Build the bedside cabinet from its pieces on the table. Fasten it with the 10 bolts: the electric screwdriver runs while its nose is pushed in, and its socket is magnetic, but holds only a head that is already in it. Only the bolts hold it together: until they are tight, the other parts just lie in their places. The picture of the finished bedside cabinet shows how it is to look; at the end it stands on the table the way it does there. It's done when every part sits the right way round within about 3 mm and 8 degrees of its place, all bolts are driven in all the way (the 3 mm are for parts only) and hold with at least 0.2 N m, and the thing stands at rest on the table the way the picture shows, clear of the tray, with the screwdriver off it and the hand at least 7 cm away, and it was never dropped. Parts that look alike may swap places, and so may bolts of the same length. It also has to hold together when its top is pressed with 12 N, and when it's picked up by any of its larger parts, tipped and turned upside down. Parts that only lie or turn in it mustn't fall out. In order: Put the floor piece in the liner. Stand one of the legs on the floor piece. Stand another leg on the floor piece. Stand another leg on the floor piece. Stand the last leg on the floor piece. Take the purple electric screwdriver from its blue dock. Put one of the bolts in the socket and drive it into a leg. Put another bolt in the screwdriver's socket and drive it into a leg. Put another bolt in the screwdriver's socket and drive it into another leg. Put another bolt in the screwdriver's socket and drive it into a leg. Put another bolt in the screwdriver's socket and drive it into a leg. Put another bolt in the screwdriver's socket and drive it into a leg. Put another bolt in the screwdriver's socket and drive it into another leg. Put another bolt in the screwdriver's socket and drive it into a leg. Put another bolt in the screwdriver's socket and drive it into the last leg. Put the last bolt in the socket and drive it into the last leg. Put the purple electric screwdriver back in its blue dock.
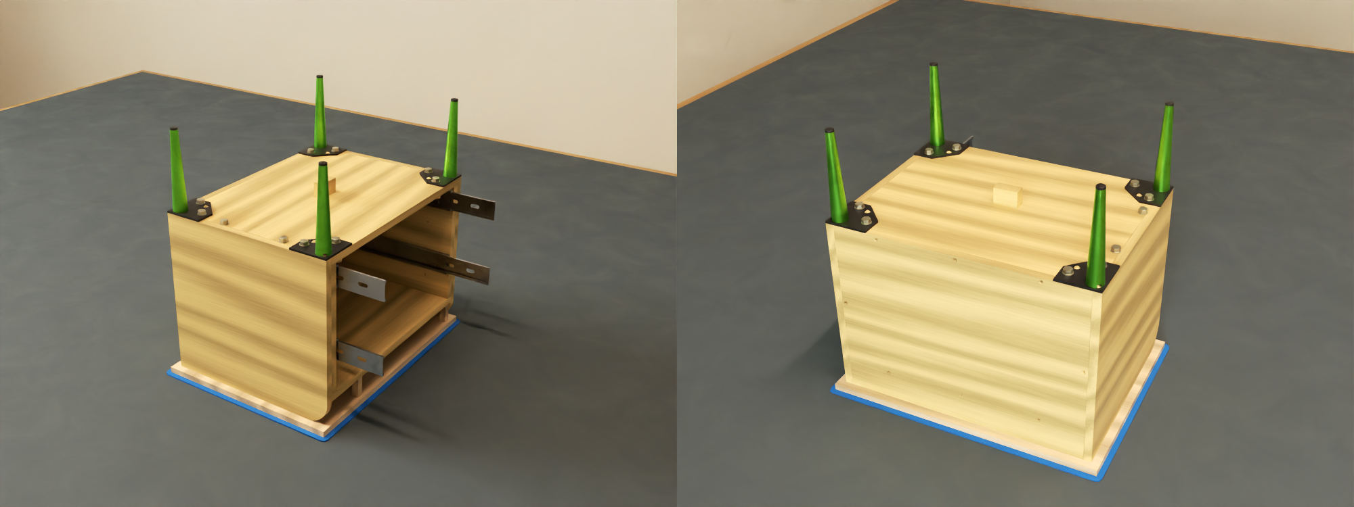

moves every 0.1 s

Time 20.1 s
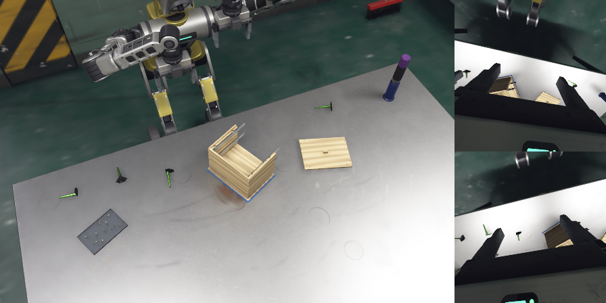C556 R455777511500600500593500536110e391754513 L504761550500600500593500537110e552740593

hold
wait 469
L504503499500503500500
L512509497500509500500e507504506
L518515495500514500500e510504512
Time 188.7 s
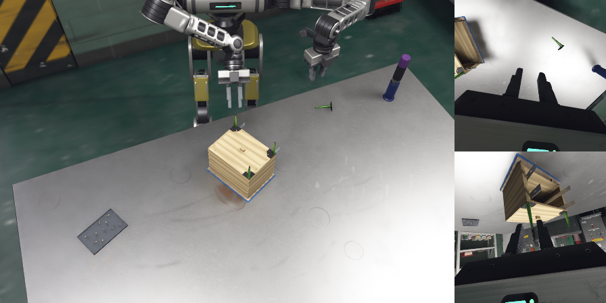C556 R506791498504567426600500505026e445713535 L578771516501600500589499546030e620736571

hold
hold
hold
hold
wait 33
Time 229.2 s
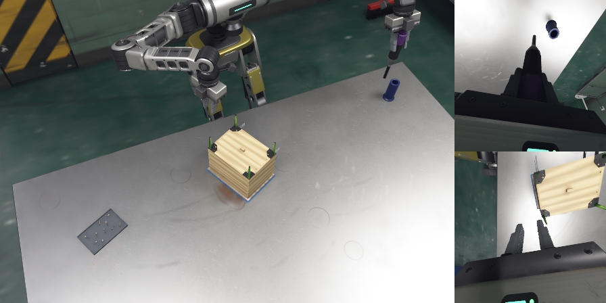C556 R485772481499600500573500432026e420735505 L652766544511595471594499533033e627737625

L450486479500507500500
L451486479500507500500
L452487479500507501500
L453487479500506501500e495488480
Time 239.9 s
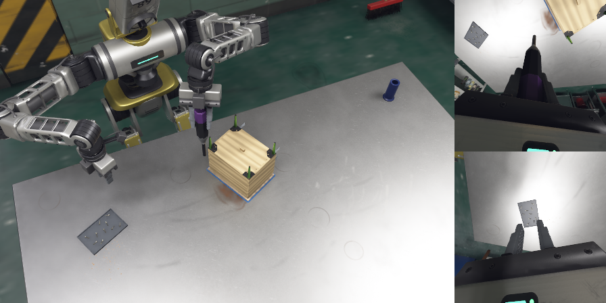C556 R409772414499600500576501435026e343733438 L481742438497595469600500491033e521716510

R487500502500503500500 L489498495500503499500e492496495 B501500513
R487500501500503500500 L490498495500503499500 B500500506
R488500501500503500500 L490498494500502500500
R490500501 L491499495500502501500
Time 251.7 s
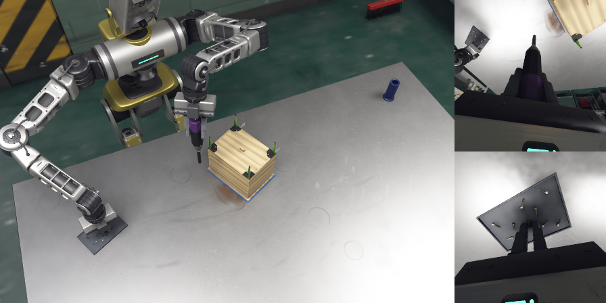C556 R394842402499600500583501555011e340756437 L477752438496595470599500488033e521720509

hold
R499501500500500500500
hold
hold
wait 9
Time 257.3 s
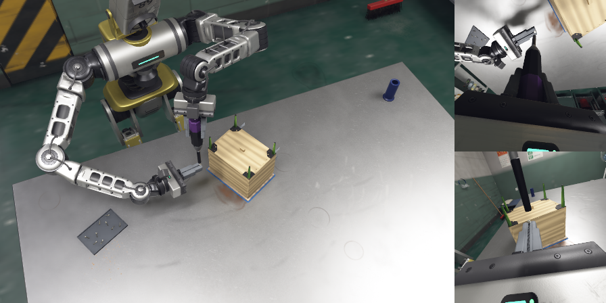C556 R477799442585509552552500415002e364775432 L477752438496595470599500488033e521720509

hold
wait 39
R500498499500500500508e501496499
R500493497
R500490496
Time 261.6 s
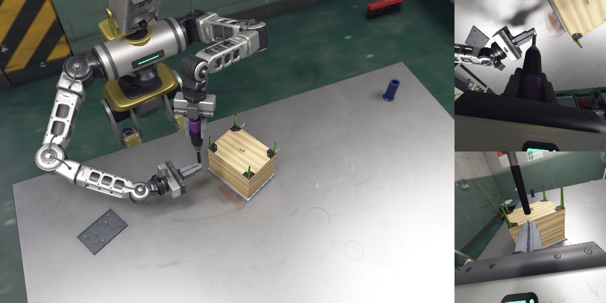C556 R478797441585509552552500415002e364773432 L476752438496595470599500488033e521720509

R500491497
R500493498
R500494499
R499495500
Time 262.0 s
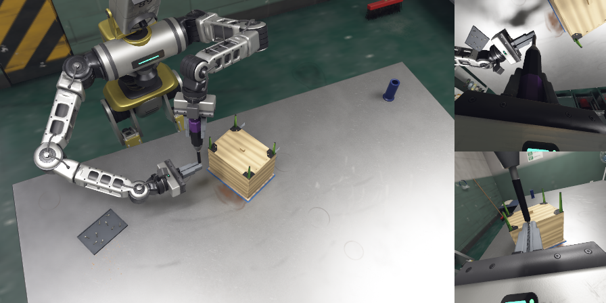C556 R478795440585509552552500415002e364772431 L477752438496595470599500488033e521720509

R499495500
R500495500 L500499500500500499500
R501494500
R501493500501500499500
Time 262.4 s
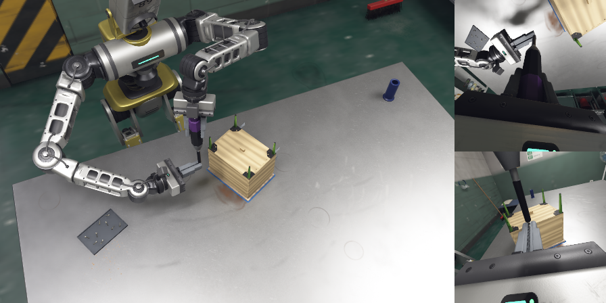C556 R477793440585510552552501415002e363771431 L476751437497595469599499488033e521720509

R501492501503500496500
R500493501504500493500 L500502501
R500495500503499494500
R500495500502499496500
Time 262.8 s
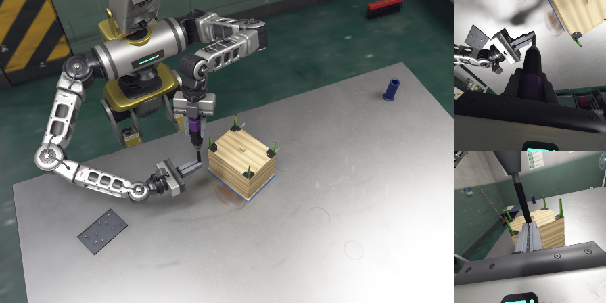C556 R478792440585502552552500415003e364773432 L476751438497595469599499488033e521719509

R500497500501500498500
R500497500
hold
R500499500
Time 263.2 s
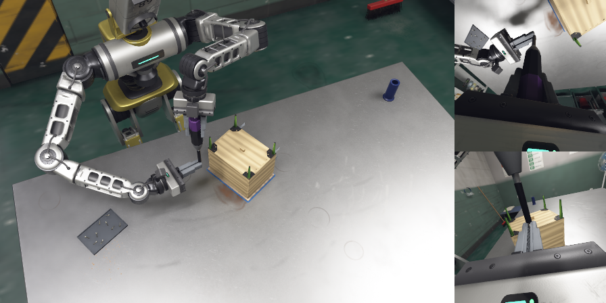C556 R478792440585501552552500415003e364774432 L477751438497595469599499488033e521719509

R500501501
R500503501
R500502501
hold
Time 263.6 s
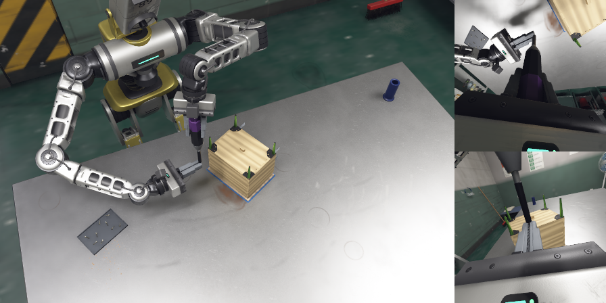C556 R478793440585501552552500415002e364775432 L477751438497595469599499488033e521720509

hold
hold
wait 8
R500500500500500500514
R500500500500500500510
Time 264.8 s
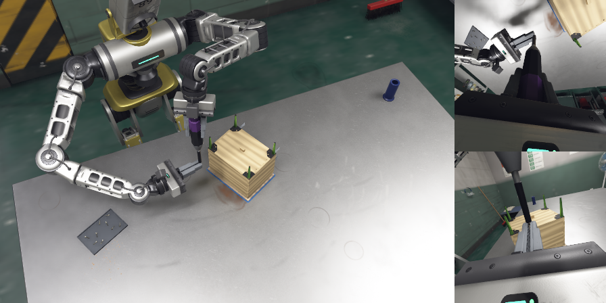C556 R478793440585501552552500415016e364775432 L477751438497595470599499488033e521720509

hold
hold
hold
R500501501500500500506
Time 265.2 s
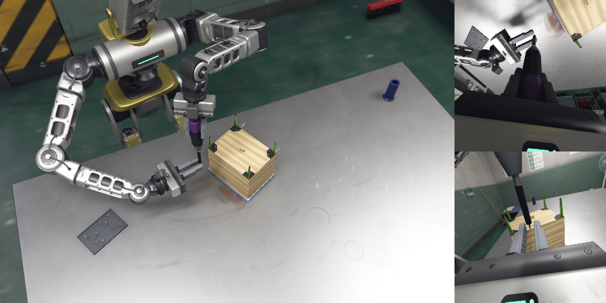C556 R478793440585501552552500415012e364775432 L477752438497595470599499488033e521720509

hold
R500500500
R498501499
R494504497
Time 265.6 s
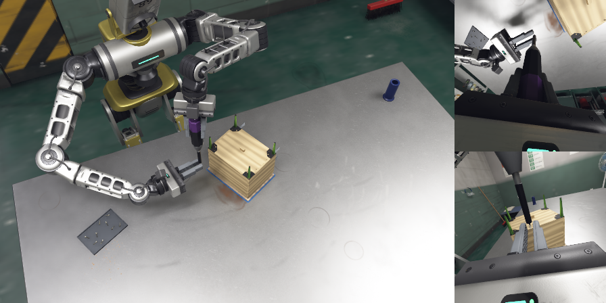C556 R477793440585501552552500415012e364775432 L477752438497595470599499488033e521720509

R487506493499499500500 L501494500
R479506489496497501500 L502484500
R476506489492494501500e492488498 L510482500
R477507492489491502500 L526491500
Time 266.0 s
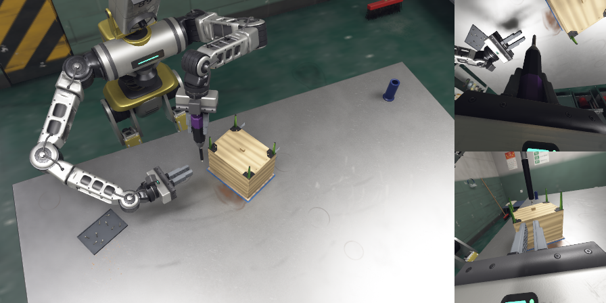C556 R468796436582507557558494419012e360773432 L480747437497595470599499487033e520718510

R480509494487490503500 L541501501e517505515
R480510495485489503500 L548505501
R478510495485489503503 L548505501
R478510494485489503500 L549505501
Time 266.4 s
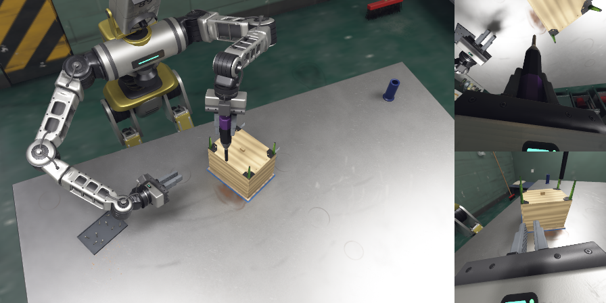C556 R458801433571524567571480432015e359768431 L501749438497595470599499488033e528722516

R478511494486489503497 L548506501
R477512493486489503500 L545508501e511507511
R476511493486489503500 L535512500
R476510493485489503500 L519519500
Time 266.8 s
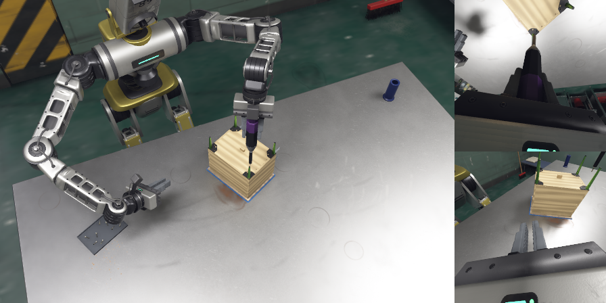C556 R448806430557542570582471451011e359764430 L519755438497595470599499488033e533726521

R475511493485489503500 L507521500
R475511492486489503500 L501515500
R475511492486489503500 L500508501
R475512491486489503500e494489500 L500505501
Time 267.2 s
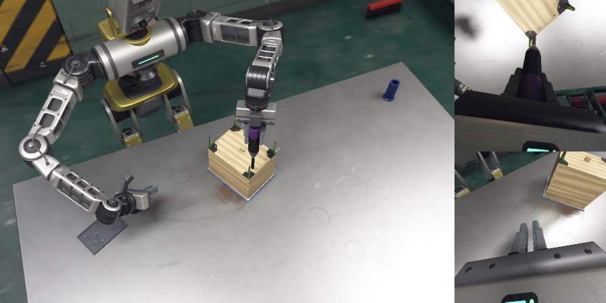C556 R437811427543560567590466472011e356761430 L520761438497595470599499488033e535730522

R475512491485490503500 L499503501e501500501
R474511490485490504500
R474511490486489503500
R475511490486489503500
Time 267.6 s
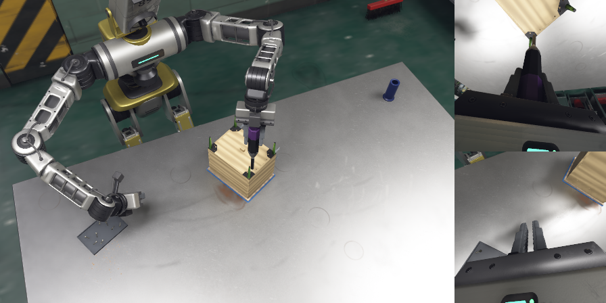C556 R425816422530576558594467495011e353756431 L519762438497595470599499488033e536730522

R476510490485489503500
R476510490485489503500
R476510490486489503500 L500498500
R476510490486489503500
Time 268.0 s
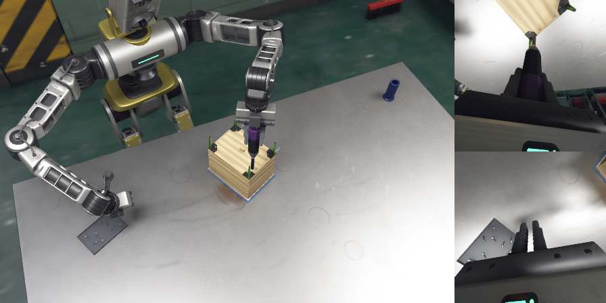C556 R416820418519587545595471515011e348754433 L520762438497595470599499488033e536730522

R477510490486490503500
R478509490486490503500
R479508490485489503500
R479508490485489503500
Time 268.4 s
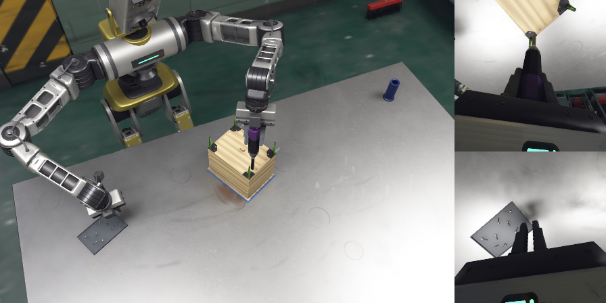C556 R405824413507597525591483539011e342753436 L520762438497595470599499488033e536730522

R480508490486490503500
R481508490486489503500
R482510492487490503500
R486515494489492502500
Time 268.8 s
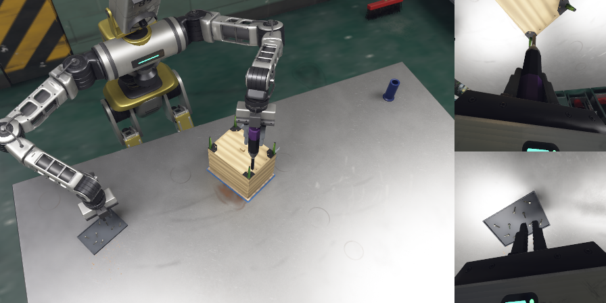C556 R396829409501600505584497554011e336752439 L520762438497595470599499488033e536730522

R491517496493495502500
R496511498497498501500
R499505499
hold
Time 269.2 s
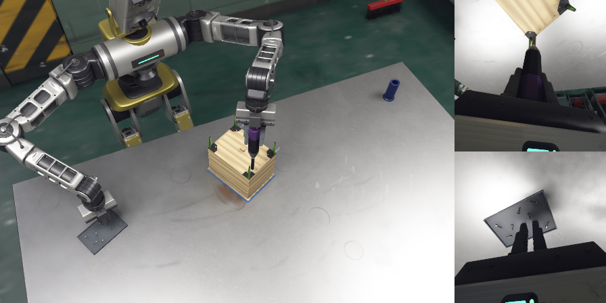C556 R395833408499600500582500557011e335754440 L520762438497595470599499488033e536730522

hold
R500500501
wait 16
R500501500
R500509500 L500502500
R500516500500501500500 L499506499
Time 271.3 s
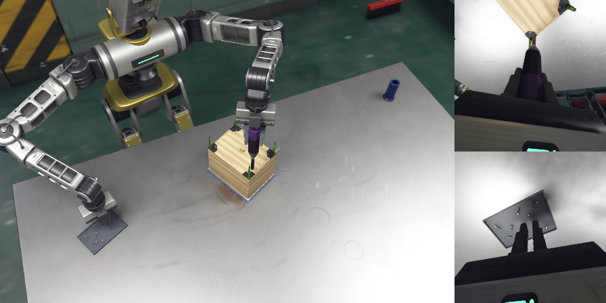C556 R395835408500600500582500557011e336754440 L520762438497595470599499488033e536731522

R500516501 L500506498
R500513500 L500503499
R500510500 L500501501
R500508500 L500502501
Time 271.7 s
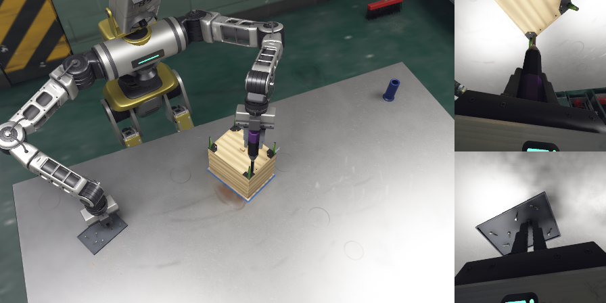C556 R395841408499600501583500556011e337756439 L519765437497595470599499487033e536732522

R499505501 L500503501
L500504500
R500501500 L500506500
R500501500 L500507500
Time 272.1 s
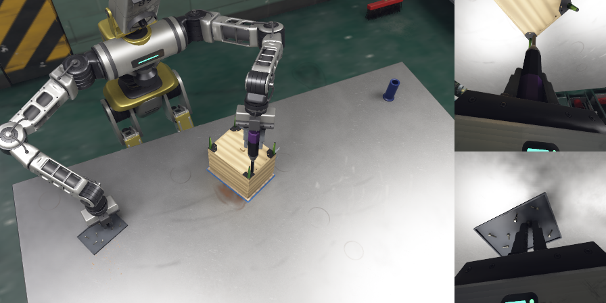C556 R395842409500600500583500556011e337756439 L520765437497595469599499488033e536732522

hold
hold
R500501500500500500489
hold
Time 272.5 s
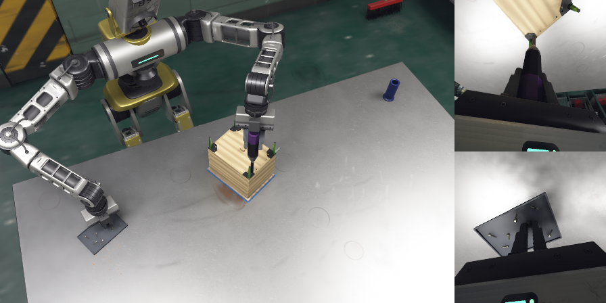C556 R395842409500600500582500557001e337756439 L519767437497595470599499488033e536733522

hold
hold
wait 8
L500501500
L500502500
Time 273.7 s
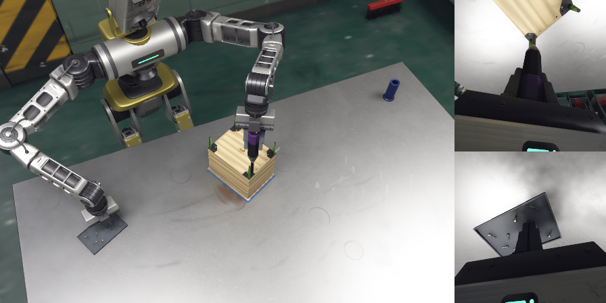C556 R395842409500600500582500557002e337756439 L519767437497595469599499488033e536733522

L500504500
hold
hold
hold
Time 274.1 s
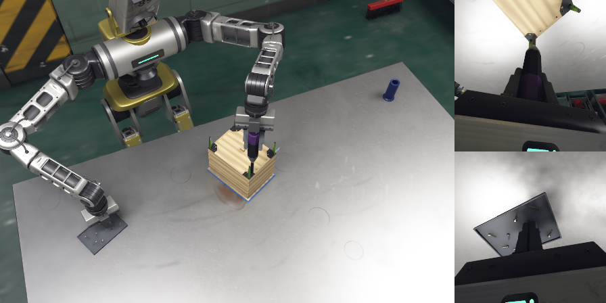C556 R395842409500600500583500557002e337756439 L519767437497595469599499488033e537733522

hold
L500503500
hold
Le501511497
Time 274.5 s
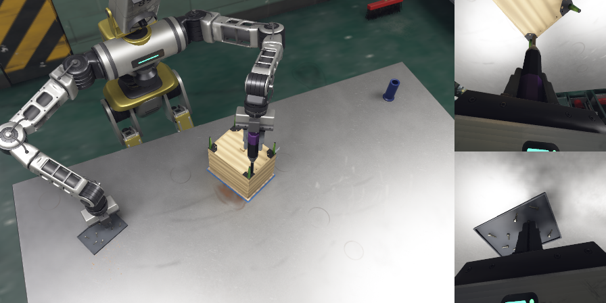C556 R395842409500600500583500557002e337756439 L519767437497595469599499488033e537733522

R500494500 L501504500
R501484501501501500500
R509479504503504499500
R518482508507508499500
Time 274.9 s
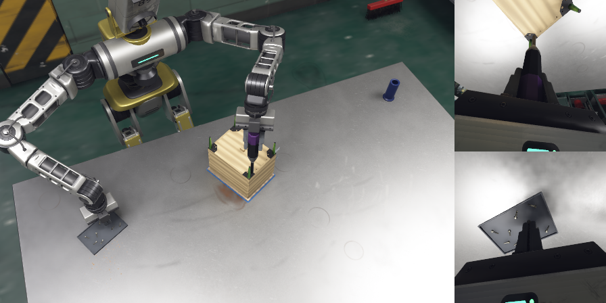C556 R396836409500600502584498554002e337755439 L519768437497595469599499488033e537736522

R524486511511510498500 L500505499
R527489513512511498500
R529491513512512498500
R530491514512512497500 L501504500
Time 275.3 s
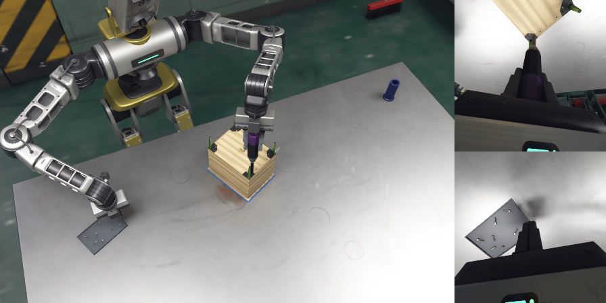C556 R408831415505598519592488538002e344755435 L519768437497595469599499488033e537736521

R531491514512512497500e517499491
R532490514512512498500 Le500501501
R533488513512512498500e517502493
R533489514511512497500 L500504500e501499501
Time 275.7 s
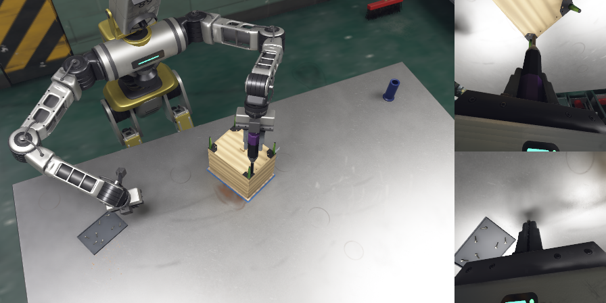C556 R422826421514593535596479517002e352755431 L519768437497595469599499488033e537736521

R533490514512512497500
R535487514512512497500
R535489515512512497500
R536488514511512497500 L501504500
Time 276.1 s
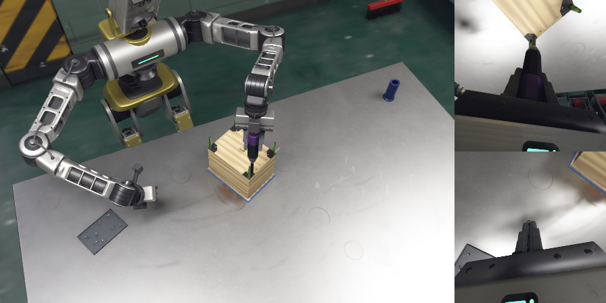C556 R437821427525585547596474494002e359757429 L519768437497595469599499488033e537736522

R536487514512512497500
R536487515512512497500
R536487515512512498500
R536487514512512498500 L500505500
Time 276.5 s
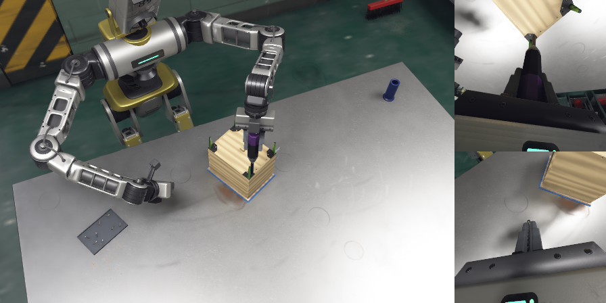C556 R453816434538574556592474472002e367759428 L519768437497595469599499488033e537736522

R536487514511512497500
R535488514511512497500
R536488513512512497500
R536489511512513497500
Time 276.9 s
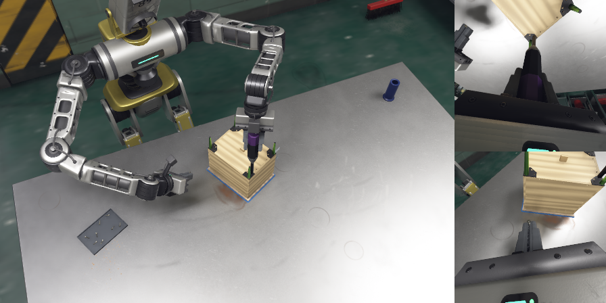C556 R470810440551562560584477451002e374763428 L519768437497595469599499488033e537736522

R534489511512513497500
R533488512511512497500
R532488512511512497500e513504501
R531488511512512497500
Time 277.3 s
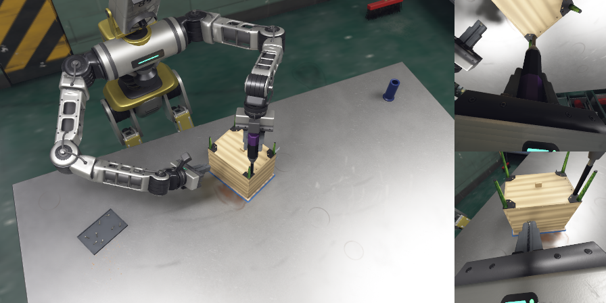C556 R483805445563550559574483435002e379766428 L519768437497595469599499488033e537736522

R530489509512512498500
R529491509511512498500
R528493509510511498500
R526495509509509497500 L501504500
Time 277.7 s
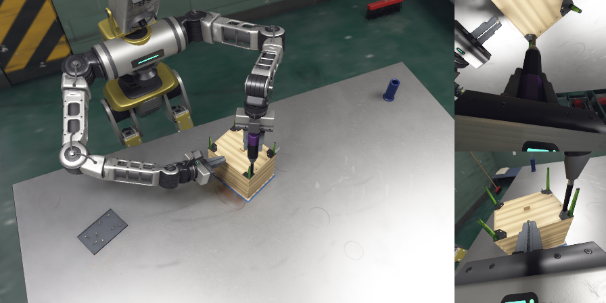C556 R498800450576537553558495419002e385769429 L519769437497595469599499488033e537736522

R523499509507507498500
R520504509504504499500
R517508508502502500500
R515510508 L500504500
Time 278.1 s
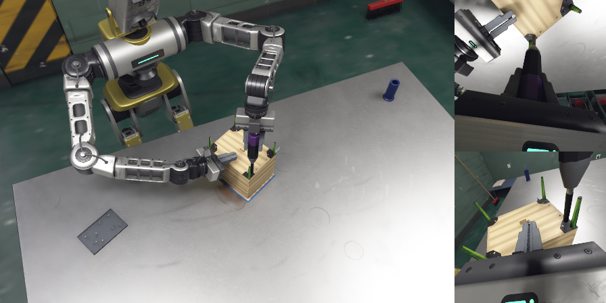C556 R507801454581531550553501415002e392773432 L519769437497595469599499488033e537736522

R511509507
R507506504
R503503501
hold
